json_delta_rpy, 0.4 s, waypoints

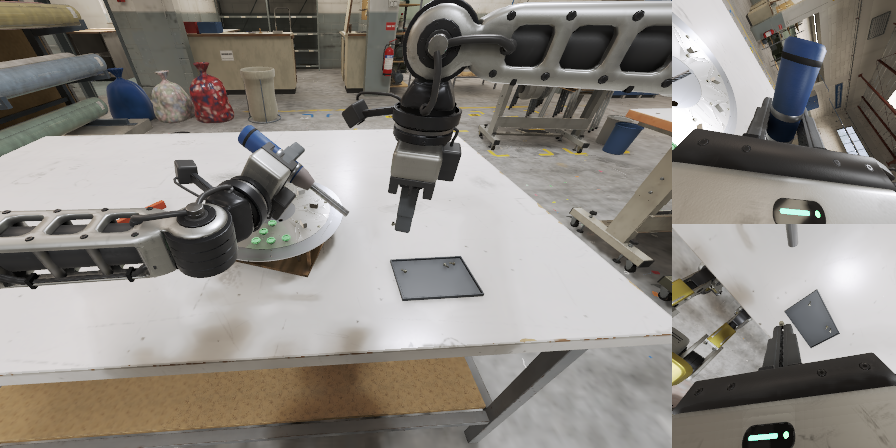R 415 -123 168, 0 1 -100, 93 -37 0, 2. L 537 39 210, 93 -37 -1, -20 -53 83, 34. Base. Head -4 38. Camera 126 -6 396, 78 -6 -62, -7 -100 0

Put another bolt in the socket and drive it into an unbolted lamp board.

{"right": {"position": {"x": 0.0, "y": 0.3, "z": -0.2}, "grip": 0.00}, "left": {"position": {"x": -38.4, "y": -10.6, "z": -9.0}, "rotation": {"roll": -17.7, "pitch": 6.8, "yaw": -1.1}, "grip": 0.00}}
